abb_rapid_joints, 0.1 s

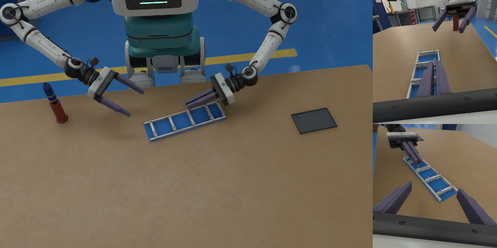R joints 64 73 -99 125 -43 10 -79, 391 -93 853, 33 84 -42, 93 -36 0, 109. L joints 1 61 -35 111 -42 34 -97, 386 115 817, 31 -92 -25, -95 -32 1, 6. Torso joints 314. Base. Camera 1350 150 1920, -62 -3 -78, 1 100 -5
T_ROB_R: MoveAbsJ [63.7,73.2,-99.1,124.8,-42.8,10.2,-79.3], vmax, fine, tool0;
T_ROB_R: g_MoveTo 109.3;
T_ROB_L: MoveAbsJ [1.0,61.3,-34.7,110.7,-41.7,34.0,-97.5], vmax, fine, tool0;
T_ROB_L: g_MoveTo 6.1;
Set_torso [314.4];
Set_base [0.0,0.0,0.0];

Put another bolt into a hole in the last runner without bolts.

T_ROB_L: MoveAbsJ [0.9,60.4,-34.9,109.7,-42.0,34.4,-98.1], vmax, fine, tool0;
T_ROB_L: g_MoveTo 0.3;
Set_base [-0.1,-0.2,0.0];
